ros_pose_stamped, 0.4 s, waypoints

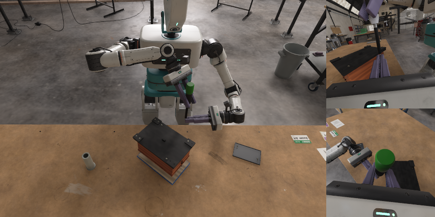R 416 83 1102, 49 44 -75, 66 -75 -1, 30. L 405 84 967, 0 -99 -12, -100 0 0, 1. Base. Camera 1087 -64 1767, -69 2 -72, 1 100 2
right_pose: {position: {x: 0.4164, y: 0.0832, z: 1.1017}, orientation: {x: -0.875, y: -0.330, z: -0.331, w: 0.129}}
right_gripper: {position: 0.0295}
left_pose: {position: {x: 0.4051, y: 0.0842, z: 0.9673}, orientation: {x: 0.528, y: -0.528, z: 0.470, w: 0.470}}
left_gripper: {position: 0.0014}
base: {forward: 0.0000, left: 0.0000, turn_left: 0.000}

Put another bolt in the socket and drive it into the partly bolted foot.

right_pose: {position: {x: 0.4163, y: 0.0833, z: 1.0962}, orientation: {x: -0.875, y: -0.330, z: -0.331, w: 0.126}}
right_gripper: {position: 0.0005}
left_pose: {position: {x: 0.4048, y: 0.0841, z: 0.9707}, orientation: {x: 0.525, y: -0.526, z: 0.474, w: 0.472}}
left_gripper: {position: 0.0000}
base: {forward: 0.0000, left: -0.0001, turn_left: 0.000}
